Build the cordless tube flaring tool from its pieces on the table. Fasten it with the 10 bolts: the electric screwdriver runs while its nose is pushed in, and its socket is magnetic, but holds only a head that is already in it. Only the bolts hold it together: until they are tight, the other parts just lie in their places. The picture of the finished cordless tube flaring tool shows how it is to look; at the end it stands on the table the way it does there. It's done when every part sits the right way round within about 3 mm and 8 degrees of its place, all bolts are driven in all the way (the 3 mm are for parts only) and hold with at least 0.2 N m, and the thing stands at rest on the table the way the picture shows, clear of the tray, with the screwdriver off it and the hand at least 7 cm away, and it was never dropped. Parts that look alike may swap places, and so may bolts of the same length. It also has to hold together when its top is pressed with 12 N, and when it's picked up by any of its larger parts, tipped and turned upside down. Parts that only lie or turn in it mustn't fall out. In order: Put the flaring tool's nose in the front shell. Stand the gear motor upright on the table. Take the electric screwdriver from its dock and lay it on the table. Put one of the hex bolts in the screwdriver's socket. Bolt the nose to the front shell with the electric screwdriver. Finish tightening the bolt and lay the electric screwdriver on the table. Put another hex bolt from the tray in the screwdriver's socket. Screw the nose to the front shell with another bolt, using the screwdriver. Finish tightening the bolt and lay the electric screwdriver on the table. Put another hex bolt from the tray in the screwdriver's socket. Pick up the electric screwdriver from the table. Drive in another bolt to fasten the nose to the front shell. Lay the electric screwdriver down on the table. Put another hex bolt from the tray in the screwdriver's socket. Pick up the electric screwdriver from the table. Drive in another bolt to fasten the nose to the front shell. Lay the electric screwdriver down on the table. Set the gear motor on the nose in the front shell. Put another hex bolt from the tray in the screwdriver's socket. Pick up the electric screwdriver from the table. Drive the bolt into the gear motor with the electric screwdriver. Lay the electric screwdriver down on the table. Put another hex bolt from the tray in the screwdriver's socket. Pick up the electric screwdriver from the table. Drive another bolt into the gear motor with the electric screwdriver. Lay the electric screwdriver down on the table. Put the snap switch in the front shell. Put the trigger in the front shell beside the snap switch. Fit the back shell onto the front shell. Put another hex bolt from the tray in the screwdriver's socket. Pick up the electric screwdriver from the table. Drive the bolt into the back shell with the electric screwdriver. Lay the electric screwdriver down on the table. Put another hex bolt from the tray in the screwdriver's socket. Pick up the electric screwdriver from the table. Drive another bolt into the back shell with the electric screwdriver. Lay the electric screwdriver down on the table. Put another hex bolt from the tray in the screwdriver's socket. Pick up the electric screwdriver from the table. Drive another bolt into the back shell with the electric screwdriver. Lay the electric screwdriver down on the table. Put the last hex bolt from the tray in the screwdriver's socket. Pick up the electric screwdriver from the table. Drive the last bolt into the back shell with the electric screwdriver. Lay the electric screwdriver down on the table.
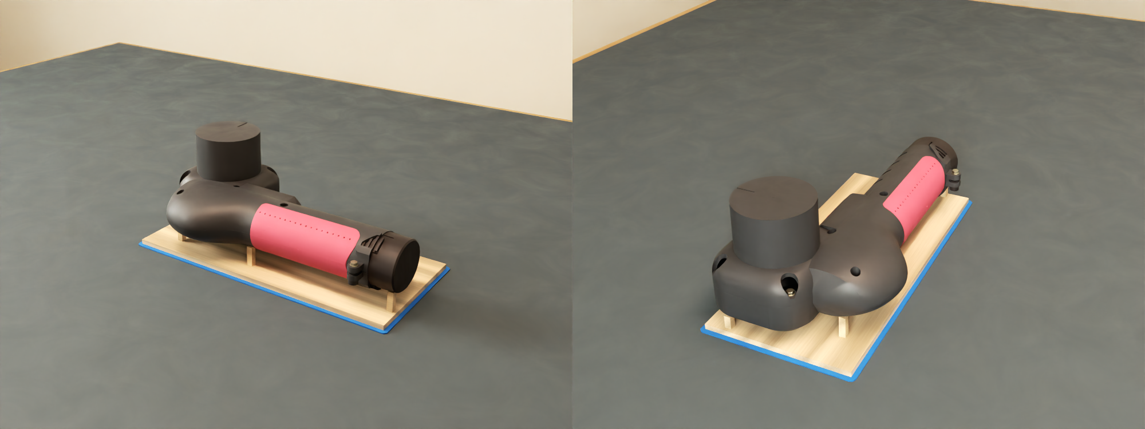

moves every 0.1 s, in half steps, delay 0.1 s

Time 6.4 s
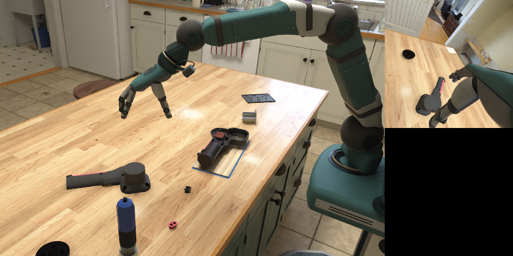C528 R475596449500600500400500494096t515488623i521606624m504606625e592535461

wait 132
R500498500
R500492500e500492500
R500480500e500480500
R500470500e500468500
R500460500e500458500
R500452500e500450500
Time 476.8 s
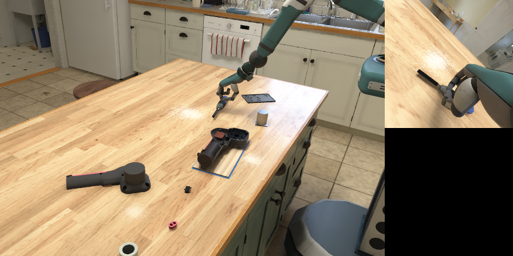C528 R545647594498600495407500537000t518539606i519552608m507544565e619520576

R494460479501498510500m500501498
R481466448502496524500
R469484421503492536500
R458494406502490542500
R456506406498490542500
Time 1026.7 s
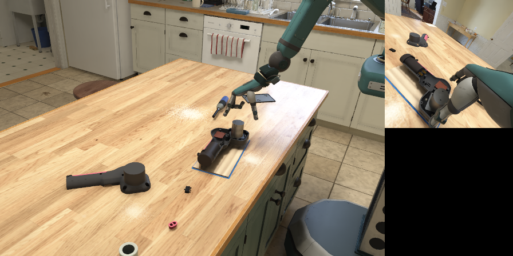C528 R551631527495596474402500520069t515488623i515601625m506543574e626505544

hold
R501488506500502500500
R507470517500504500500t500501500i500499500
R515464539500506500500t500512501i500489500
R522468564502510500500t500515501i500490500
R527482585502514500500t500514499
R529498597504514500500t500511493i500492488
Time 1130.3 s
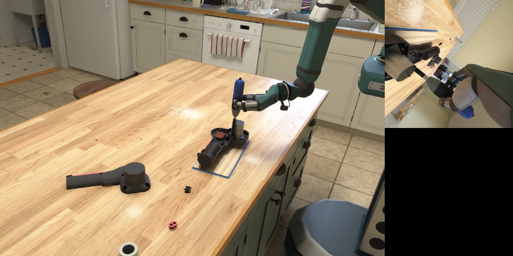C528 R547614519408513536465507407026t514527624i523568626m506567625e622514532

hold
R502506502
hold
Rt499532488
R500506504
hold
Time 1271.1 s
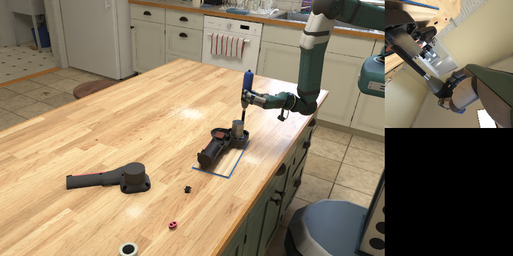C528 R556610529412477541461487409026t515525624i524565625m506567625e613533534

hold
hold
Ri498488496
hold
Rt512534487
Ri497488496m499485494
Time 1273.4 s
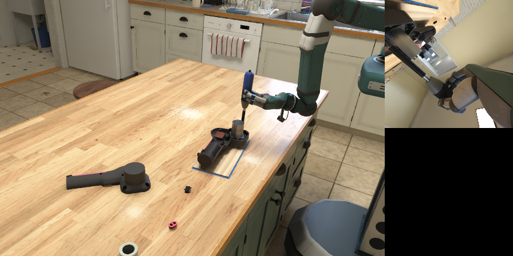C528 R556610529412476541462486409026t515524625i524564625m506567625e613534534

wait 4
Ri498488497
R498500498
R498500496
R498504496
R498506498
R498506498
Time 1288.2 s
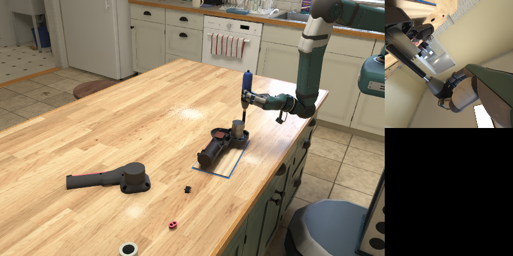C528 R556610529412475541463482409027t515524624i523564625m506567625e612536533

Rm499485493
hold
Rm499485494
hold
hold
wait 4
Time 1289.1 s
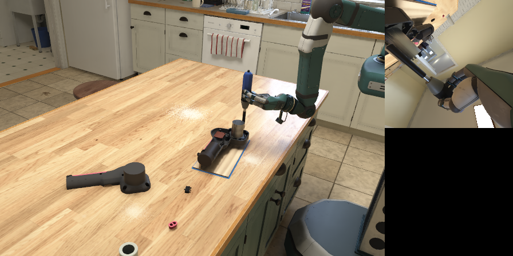C528 R556610529412475541463482409027t515524624i523564625m506567625e612536533

Ri499491498
hold
hold
hold
Ri498490497
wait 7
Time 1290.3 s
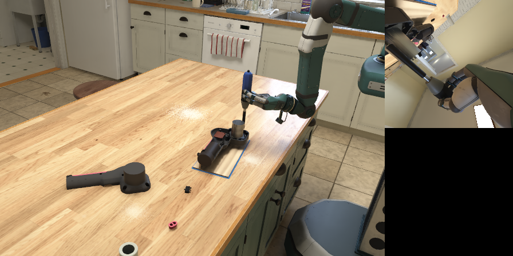C528 R556610529412475541463482409027t515524624i524564625m506567625e612536533

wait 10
Rt512536486
hold
hold
hold
hold
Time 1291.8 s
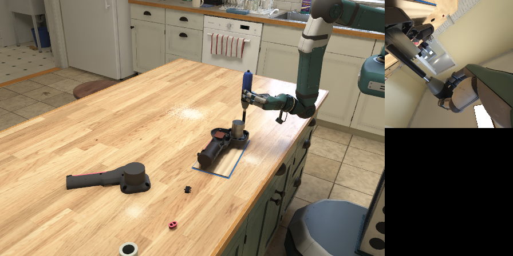C528 R556610529412475541463482409027t515524624i524564625m506567625e612536533

Ri498491498
hold
hold
hold
hold
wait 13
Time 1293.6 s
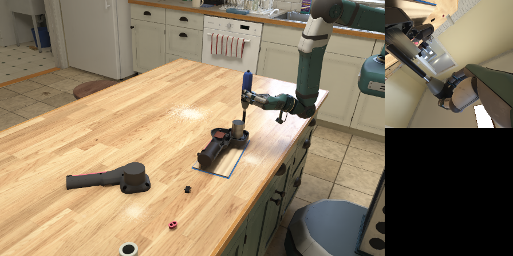C528 R556610529412475541463482409027t515524624i523564625m506567625e612536533

hold
hold
hold
hold
hold
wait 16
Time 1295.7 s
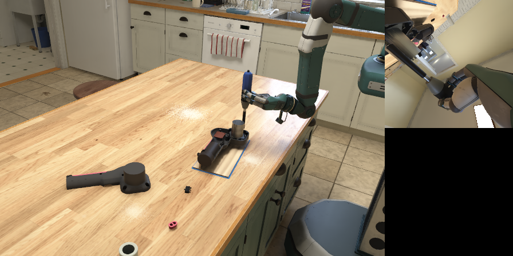C528 R556610529412475541463482409027t515524624i523564625m506567625e612536533

hold
hold
hold
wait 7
R498488502496500502500
R495468508496500498500
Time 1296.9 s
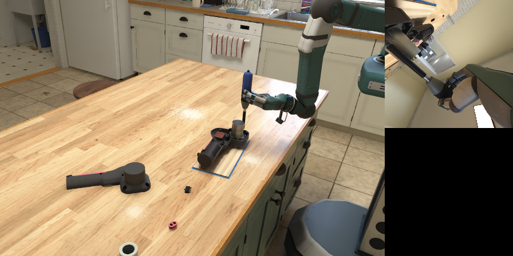C528 R556610529412475541463481409027t515524624i523565626m505567625e612535533

R489444513499502490500
R476424520501504484500t501531487i498481494m500488494
R459426528498506476500t494528489i499478493m501491496
R438452539489508463500t492527489
R426482546480510454500t491528489
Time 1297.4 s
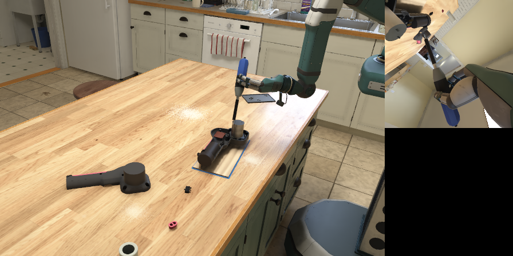C528 R547596534411493545456487411022t531530623i523570627m505563624e621512540

R425500552474512452500t490528489i499479494
R433510556472514451500t490529488i499480494m500490495
R440520563470518453500t490529488
R448528570468520455500t491529488i498481494m500488495
R451530576468524459500t492529488
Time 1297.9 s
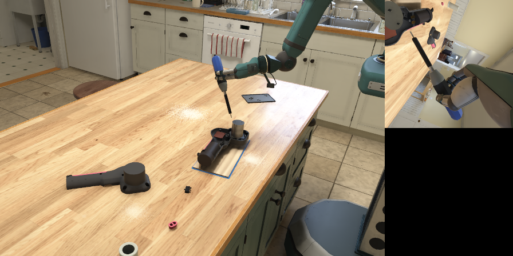C528 R532600548422536552441487420025t523528624i524569626m506567625e627503547

R459532581465528461500i498482495m500485494
R468536584465530465500t495530488i498483495
R480538587465532469500
R488540589464536471500
R496542588464538475500
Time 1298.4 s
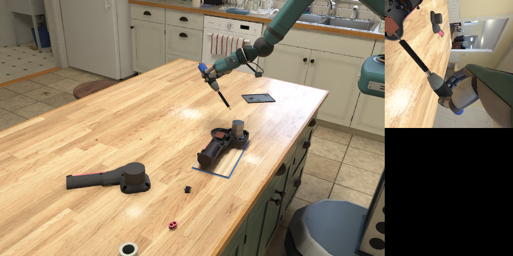C528 R524613572457575550417489446026t517527624i524568626m507569625e625506559

R506542585464538479500i498485495
R515542580466540481500
R521540574465542485500m499483493
R528538571465542489500
R536538569467544491500i497486496
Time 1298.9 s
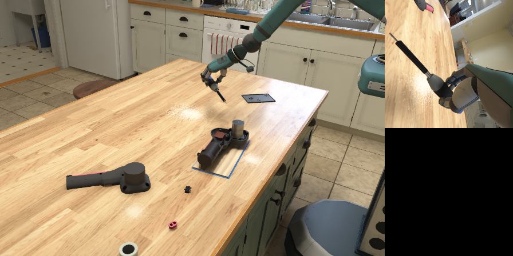C528 R528624590484592535403491479026t515527624i525567626m506569625e622511567

R540538564466544493500
R543538554466546495500
R548538542466546497500i498485496
R553534533468546499500
R552540527472544501500
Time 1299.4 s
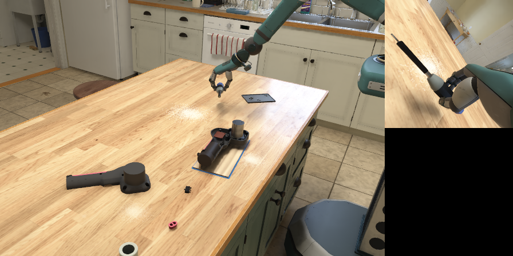C528 R540635602498600509403496522026t515527624i524568626m506569625e622515576

R542556520476538504500
R529566517482528502500
R513554511
R503536508498504500500
R499528508
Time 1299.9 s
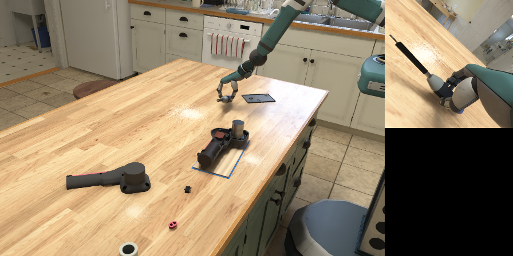C528 R547650606497600493411500546026t514527624i524568626m506569625e620523582

R499526506t502530489
R498522504
R498518502
R498512502t502531488
R500508500m499485495
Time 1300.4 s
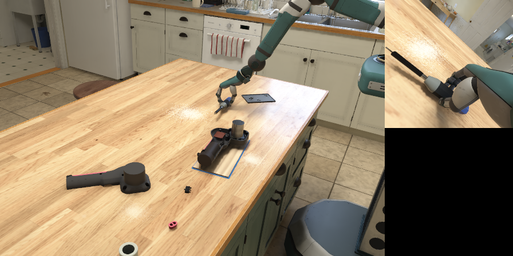C528 R547655607497600494411500546026t515526624i524567626m506568624e618528583

R500504498498502500500
hold
hold
Rm500485496
hold
R500504496t501527490i499488496m500487496
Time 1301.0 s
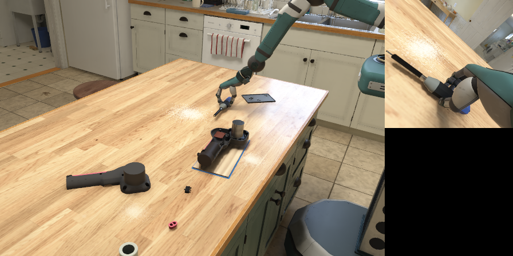C528 R547655607497600494411500546026t515526624i524567626m505568624e618528583

Rt500512497i500495498m500494498
Rt500499500i500501500m499500500
Rt500497500i499503500m499503500
Rt500496500i499505500m500504500
Rt500487499i499515499m500515500
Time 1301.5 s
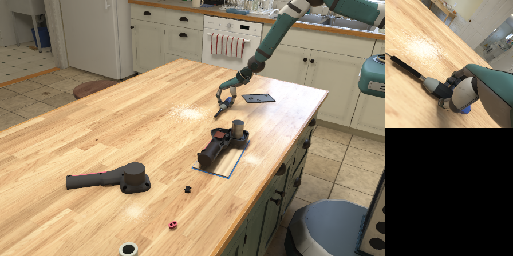C528 R547656607497600493412500547030t515523624i524568626m505569624e618529583

Rt500483500i500517500m501519501
Rt500488500i501512500m501512501
Rm501503500
hold
Rm500499500
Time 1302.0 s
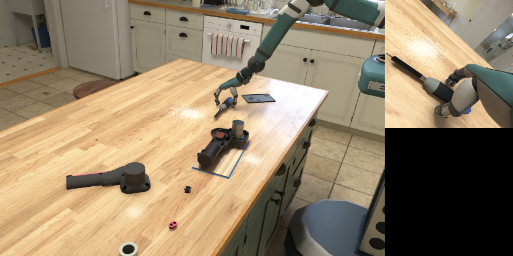C528 R547656607497600493412501547062t515508624i524585626m506585625e618529583

hold
R500498500
R500478500
R500454500
R500448500
R500458500
R500476500
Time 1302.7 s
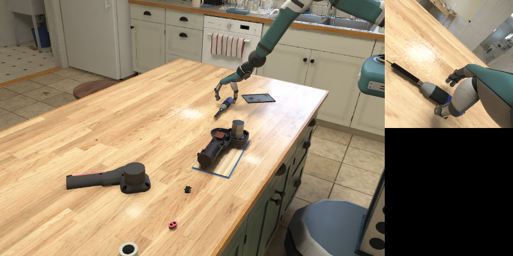C528 R547648607497600493412500547062t515508624i524585626m506585625e621521582

hold
hold
hold
hold
hold
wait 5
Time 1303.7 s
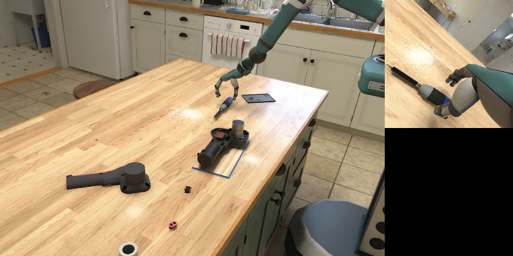C528 R547646607497600493412501547062t515508624i524585626m506585625e621520582

hold
hold
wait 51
R500502500502498500500t500503500i500498499m500498500
R500510500504496500500t500506500i500499500
R500522498504492498500t501513500i499496500m500494500
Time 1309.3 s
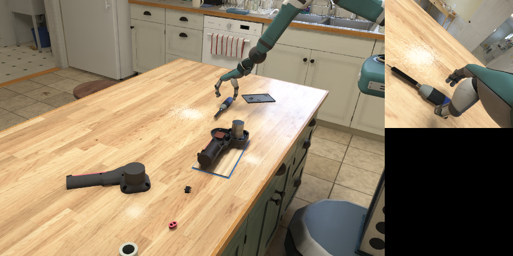C528 R547646607497600494411500546062t515508624i524585626m506585625e621521582

R500536498506490497500t500500501i500499500m500499500
R500542498506492499500t500497500
R502536498m500502500
R502524498500498500500
R500512498
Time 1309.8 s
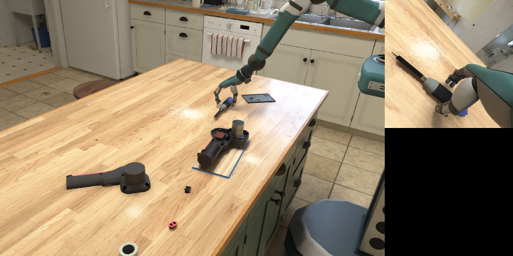C528 R547654606499600498409500541056t515511624i524583625m506583625e619527582

R500508498
hold
hold
Rt500506500i500495500m500495500
hold
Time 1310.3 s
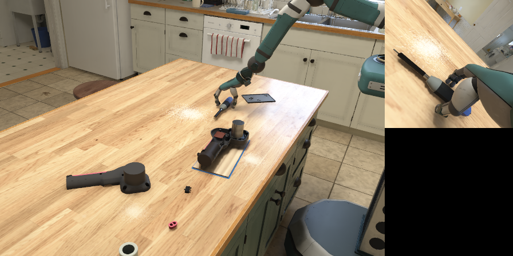C528 R547656606499600498408500540057t515511624i524583625m506583625e618528582

R500500500500500500500i500495500m500495500
Rt500504500i500495500m500495500
Rt500504500i500495500m500495500
Ri500495500m500495500
Rt500504500i500495500m500495500
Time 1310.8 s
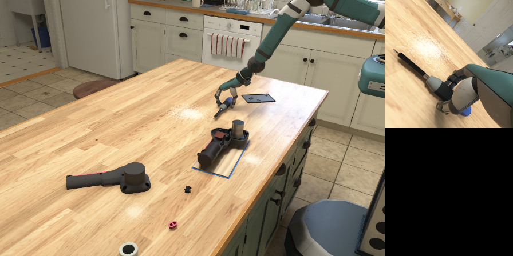C528 R547656606499600498408500540042t515518624i524575625m506575625e618528582

Rt500504500i500495500m500495500
Rt500504500i500495500m500495500
Rt500504500i500497500m500499500
Rt500504500i499500500m500501500
Rt500504500i500501500
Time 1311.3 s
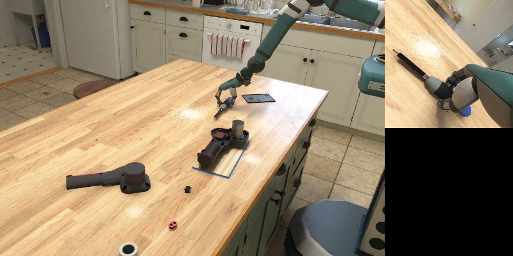C528 R547656606499600498408500540031t516523624i524569626m506570625e618528582

Rt500504500
Rt499500500i500498500m500499500
Rt500511497i499492498m500493498
Rt502522493i498486496m500487496
Rt503530489i498483495m499485494
hold
Ri498483495m499485494
hold
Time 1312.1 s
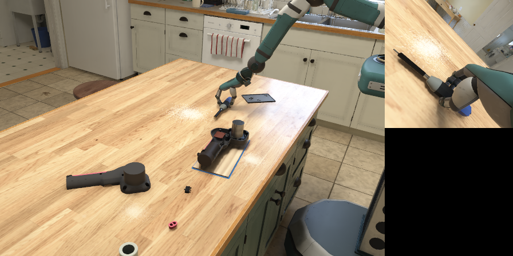C528 R547656606499600498408500540026t515528624i524569625m506569625e618529582

hold
hold
R502492498
R505474492
R501448486504492500500
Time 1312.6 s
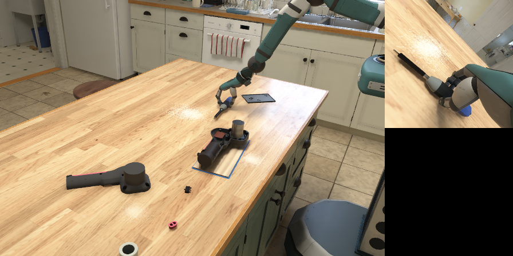C528 R547655605499600497408500540026t515527624i524568625m506568625e618527582

R490424479512480499500m500486495
R476420476518468496500
R462432473524460496500
R455444466528454497500m499486495
R460450454530452499500
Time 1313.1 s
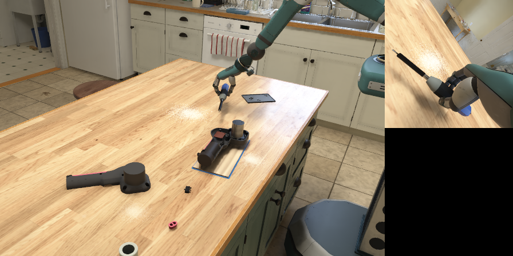C528 R542639601500599512401498517026t515527624i524568625m507569625e621517577

R467448445530454503500
R473450437530454507500
R474448433531454509500t504530489
R478450428531456509500
R483448424531458513500
